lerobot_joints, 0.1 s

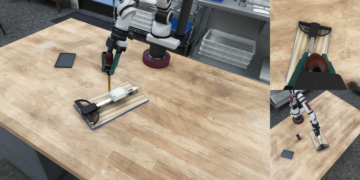R joints 2 21 107 -19 37 11, 458 -33 945, 35 -10 -93, -27 -96 0, 32. Camera 1030 378 1448, -68 -33 -66, -50 86 8
{"j1.pos": 1.6, "j2.pos": 20.7, "j3.pos": 107.2, "j4.pos": -18.8, "j5.pos": 37.0, "j6.pos": 11.4, "grip.pos": 40}

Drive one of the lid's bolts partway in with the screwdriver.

{"j1.pos": 1.9, "j2.pos": 20.7, "j3.pos": 106.9, "j4.pos": -17.9, "j5.pos": 37.4, "j6.pos": 9.4, "grip.pos": 28}
